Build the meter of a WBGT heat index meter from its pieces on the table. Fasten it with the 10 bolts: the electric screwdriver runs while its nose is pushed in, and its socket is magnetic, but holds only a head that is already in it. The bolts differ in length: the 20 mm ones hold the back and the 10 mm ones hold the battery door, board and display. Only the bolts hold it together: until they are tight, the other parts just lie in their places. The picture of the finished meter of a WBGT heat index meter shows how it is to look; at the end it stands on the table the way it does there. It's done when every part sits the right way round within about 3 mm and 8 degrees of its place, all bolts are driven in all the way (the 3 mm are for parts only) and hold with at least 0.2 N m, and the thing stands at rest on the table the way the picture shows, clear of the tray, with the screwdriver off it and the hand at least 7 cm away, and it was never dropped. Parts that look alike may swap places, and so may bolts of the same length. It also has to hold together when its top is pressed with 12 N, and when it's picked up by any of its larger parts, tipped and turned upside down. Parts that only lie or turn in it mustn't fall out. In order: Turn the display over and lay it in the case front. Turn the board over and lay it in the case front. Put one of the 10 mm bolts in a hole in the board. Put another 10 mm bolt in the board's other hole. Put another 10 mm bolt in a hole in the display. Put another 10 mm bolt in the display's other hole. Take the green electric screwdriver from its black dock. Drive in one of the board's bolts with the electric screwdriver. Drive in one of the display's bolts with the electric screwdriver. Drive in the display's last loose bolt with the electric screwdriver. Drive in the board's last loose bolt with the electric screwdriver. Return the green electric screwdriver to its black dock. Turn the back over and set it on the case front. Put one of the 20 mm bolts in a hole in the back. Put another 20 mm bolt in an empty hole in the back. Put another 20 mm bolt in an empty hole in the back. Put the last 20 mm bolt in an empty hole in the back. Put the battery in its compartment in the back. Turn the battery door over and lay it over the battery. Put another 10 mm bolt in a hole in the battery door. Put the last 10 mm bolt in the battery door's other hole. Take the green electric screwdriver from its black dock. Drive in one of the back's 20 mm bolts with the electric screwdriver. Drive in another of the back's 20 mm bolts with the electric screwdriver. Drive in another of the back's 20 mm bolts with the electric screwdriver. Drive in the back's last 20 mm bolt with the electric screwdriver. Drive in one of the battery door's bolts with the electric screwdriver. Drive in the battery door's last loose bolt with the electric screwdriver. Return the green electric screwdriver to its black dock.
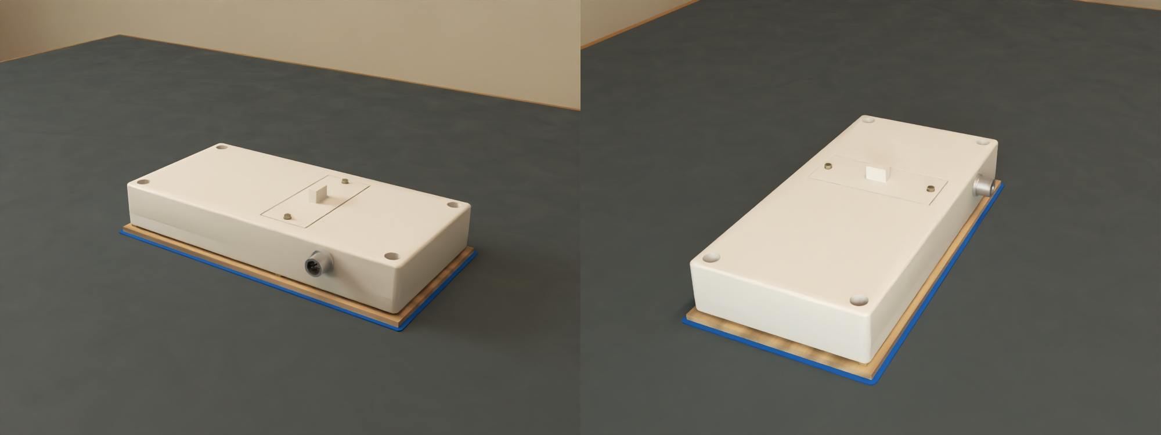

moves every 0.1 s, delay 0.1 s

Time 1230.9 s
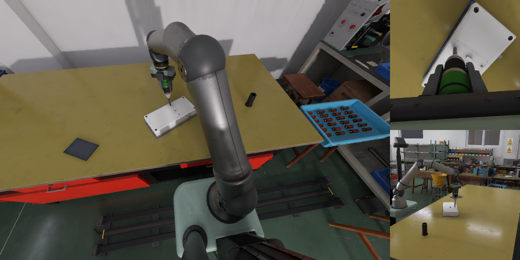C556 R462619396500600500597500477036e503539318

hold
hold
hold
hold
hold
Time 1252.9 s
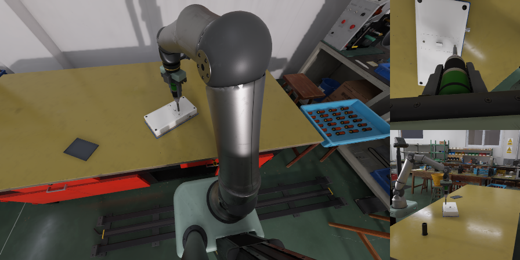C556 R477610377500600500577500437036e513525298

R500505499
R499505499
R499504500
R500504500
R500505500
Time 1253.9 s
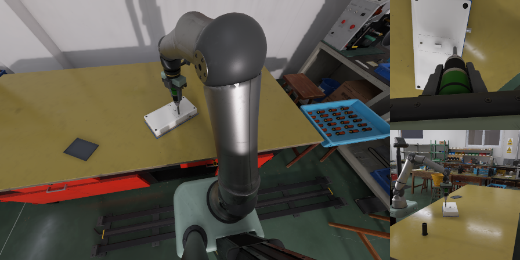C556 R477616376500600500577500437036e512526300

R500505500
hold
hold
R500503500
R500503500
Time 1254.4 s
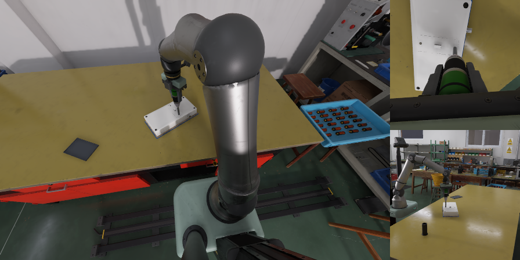C556 R477617377500600500577500437036e511526300

hold
R500503500
hold
R500504500
hold
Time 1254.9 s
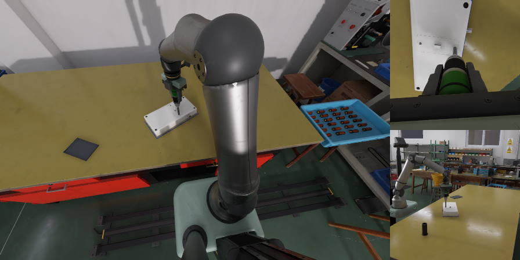C556 R477618377500600500577500437036e511526300

hold
hold
R500504500
hold
hold
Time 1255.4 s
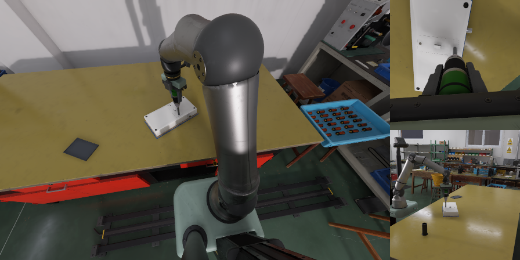C556 R477618377500600500577500437036e511526300

hold
R500504500
hold
hold
hold
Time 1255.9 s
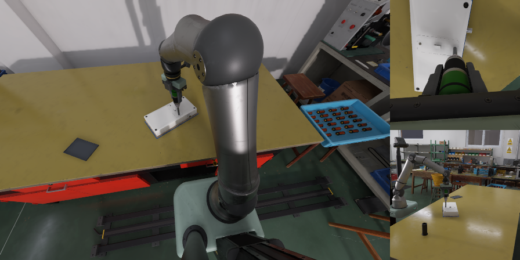C556 R477618377500600500577500437036e511526300

R500504500
hold
hold
R500504500
hold
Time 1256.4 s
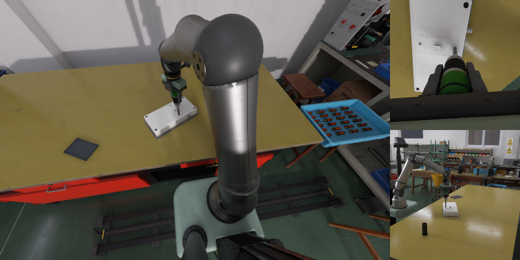C556 R477619377500600500577500437036e511527301

hold
R500504500
hold
R500504500
hold
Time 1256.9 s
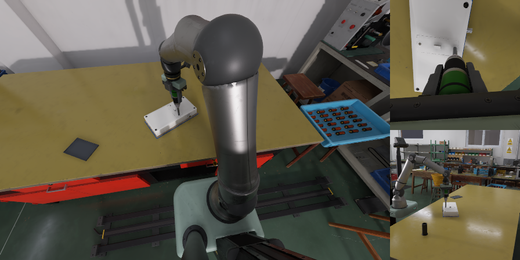C556 R477619377500600500577500437036e511527301

R500505500
hold
hold
hold
hold
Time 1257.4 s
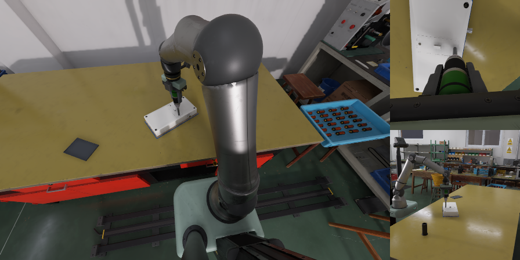C556 R477619377500600500578500437036e511527301

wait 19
Re503500503
hold
R500501499500498501500
R499497499500497500500
R499494499500497500500
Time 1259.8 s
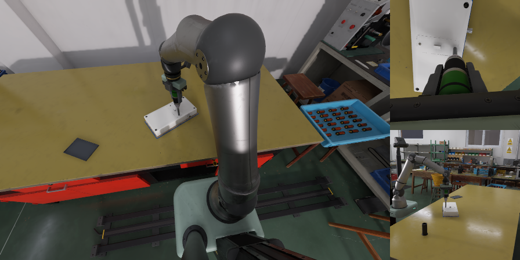C556 R477619376500600500578500438036e512526301

R499492500
R500491500
hold
hold
hold
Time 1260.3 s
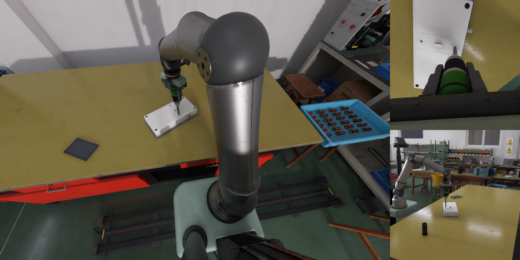C556 R477616376500600500580500440036e513526300

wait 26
R499495500500501500500
R498486502500502500500
R494482509500507500500
R484489523500518500500
R476497534500526500500
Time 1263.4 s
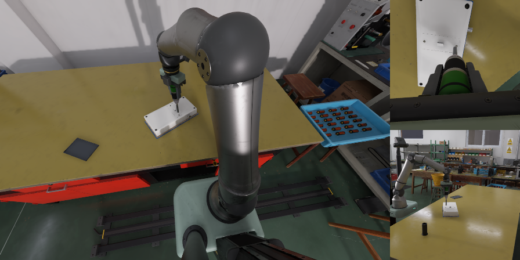C556 R476612378500600500576500436036e512526300

R473499537500528500500
R476501531500524500500
R484507521501516500500
R492509511501509500500
R497504503
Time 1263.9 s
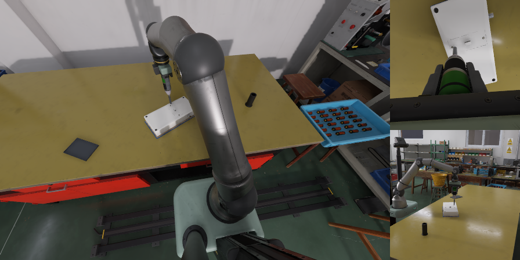C556 R464613394500600500542500409036e501537314

R499500501
hold
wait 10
R499499499
hold
hold
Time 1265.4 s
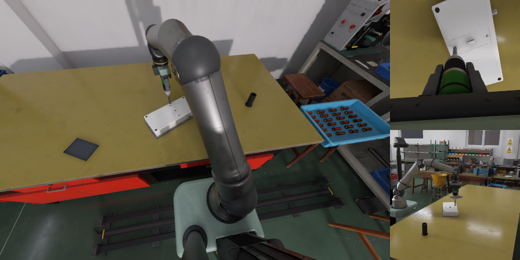C556 R462614395500600500539500408036e500538315

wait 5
R500500500
R500502500
R500504500
R500505499
R500505499
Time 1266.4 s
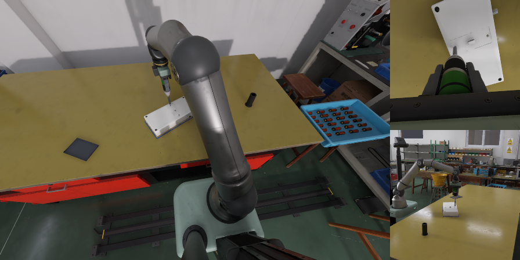C556 R462615395500600500539500408036e500538315

R500505499
R500505500
R500505500
R500506500
R500507500
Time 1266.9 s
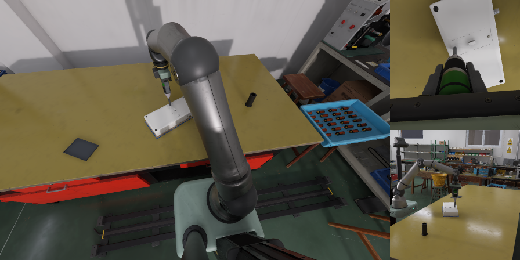C556 R462618395500600500539500408036e500538316

hold
hold
hold
R500504500
R500505500
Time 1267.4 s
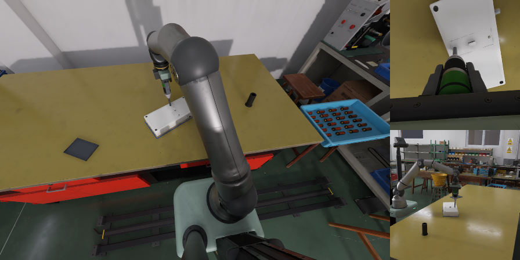C556 R462619395500600500539500408036e499539316

hold
R500505500
hold
R500506500
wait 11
R500506500
hold
hold
hold
hold
hold
hold
hold
hold
hold
hold
R500505500
R499502500500499500500
R499497500500497500500
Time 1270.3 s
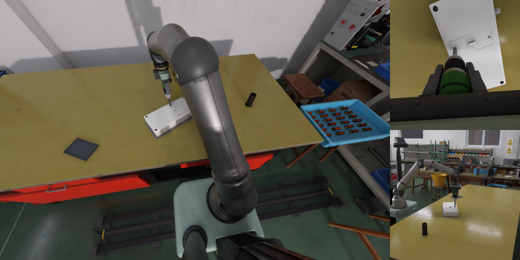C556 R462619395500600500539500408036e499539316

R499494501
R500493501
R500492500
hold
R500499500
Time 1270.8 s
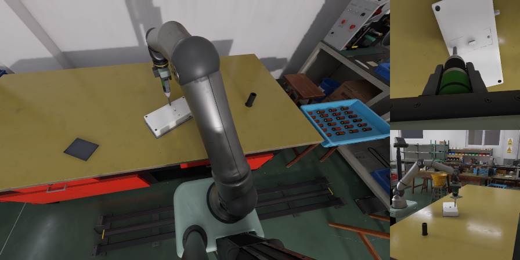C556 R462616395500600500542500409036e500538316

hold
hold
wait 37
R501496500
R504488500
R510480501500502500500
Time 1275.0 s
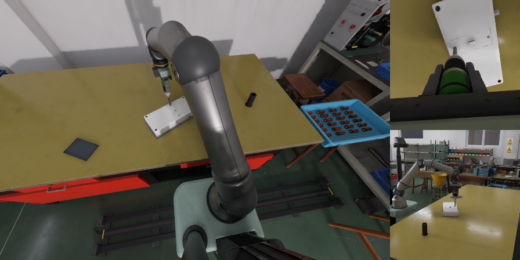C556 R463615395500600500542500409036e500538315

R526482503500506500500
R541489504500510500500
R549493505499511500500
R550493505500511500500
R551493506500512500500
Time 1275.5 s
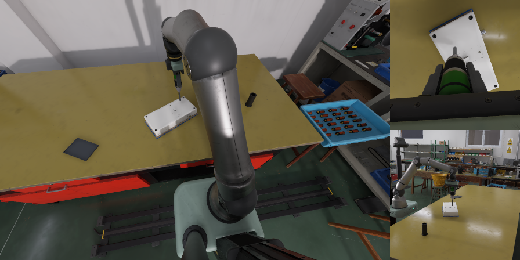C556 R481609397500600500528500404036e507534313

R551493505500512500500
R550493506500511500500
R549492505500511500500
R549492505500512500500
R551492505500512499500
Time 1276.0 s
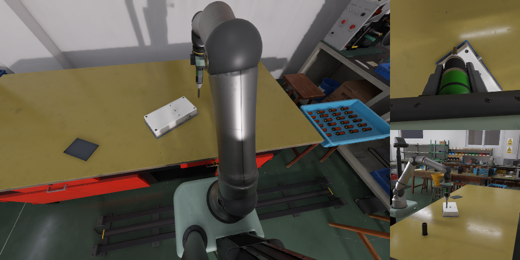C556 R509605400499600500506500400036e516531311

R552493506500512499500
R551493507500512500500
R550493506500511500500
R550493505500511500500
R550493505500511500500
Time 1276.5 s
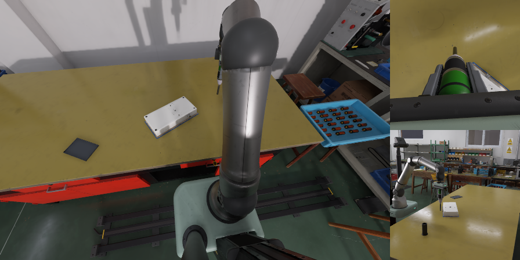C556 R537602403500600500483500401036e524531314

R550495505500512500500
R549494505500512500500
R549493506500511499500
R549495506500511499500
R550495506500512500500
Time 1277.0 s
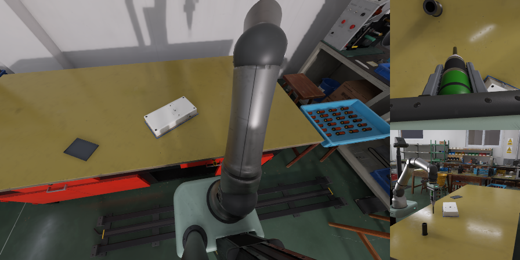C556 R564599406500600500462500407036e532535321

R551494506501512500500
R549494506501511500500
R540501504500509500500
R530509503500507500500
R516516501500504499500
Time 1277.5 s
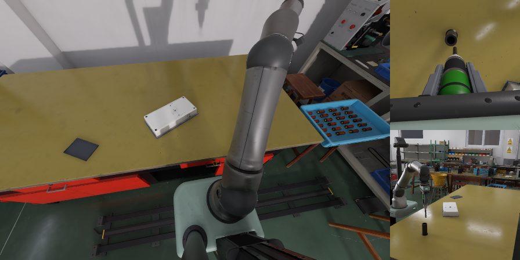C556 R589598408499600500444499417036e544543330

R506518500
R500511500500500500500
hold
hold
hold
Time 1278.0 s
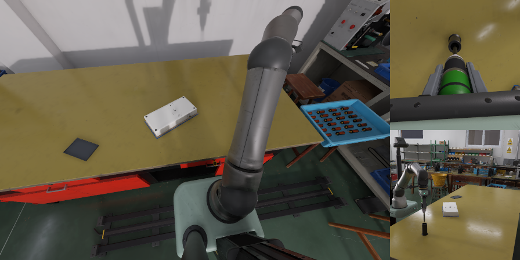C556 R591604409500600500443500418036e546545331

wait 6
R500502500
R500509500
R499517500
R499524500
R500528500
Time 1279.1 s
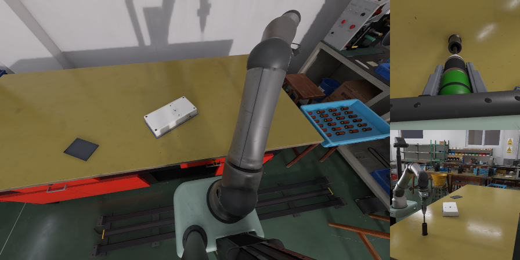C556 R591609409500600500443500418036e545545332

R500529501
R499526501
R500520500
R501515499
R500513499
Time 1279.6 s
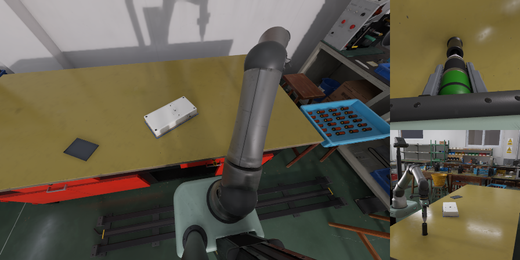C556 R591623409500600500443500418036e545548334

R500511500
hold
hold
hold
hold
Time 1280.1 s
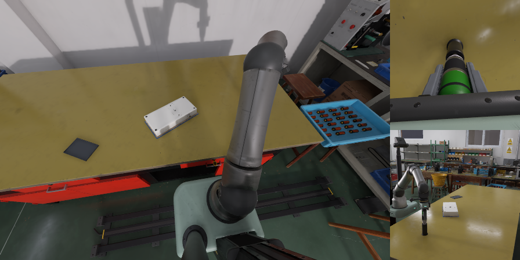C556 R591628409500600500443500418036e545549335

hold
R500500500
R500501500
R500502500
R500502500
R500502500
R499502500
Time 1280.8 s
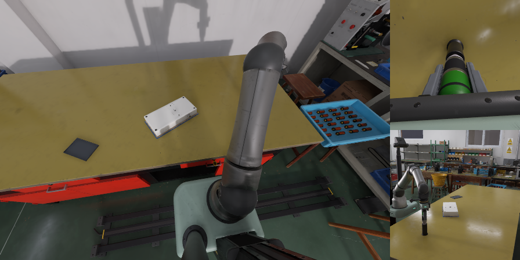C556 R591630409500600500443500418036e545549335

R499503500
R500499500
hold
hold
hold
hold
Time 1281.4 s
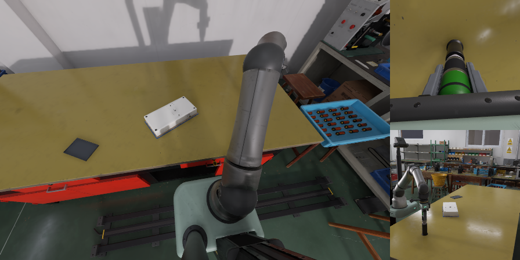C556 R591630409500600500443500418036e545549335

hold
hold
R499500500500500500519
hold
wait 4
R500495500
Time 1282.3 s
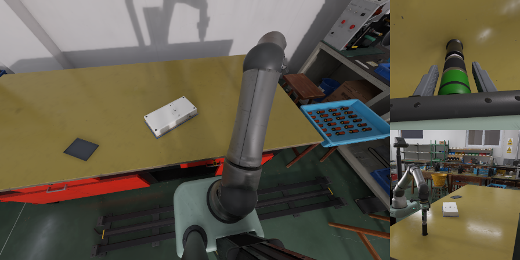C556 R591630409500600500443500418055e545549335

R501485500
R501474500
R500468500
R500465500
R500465500
